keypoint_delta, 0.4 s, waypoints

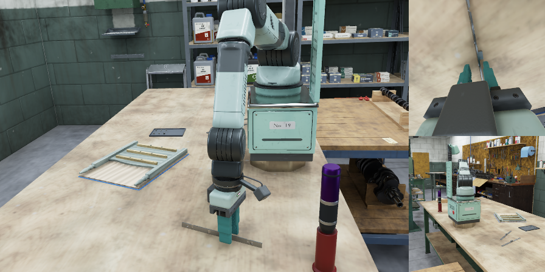R 34 503 739, 0 100 0, 46 0 89, 30. Camera 1284, -2 33 94, 100 5 0

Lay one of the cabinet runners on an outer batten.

R498502497500499499499499500
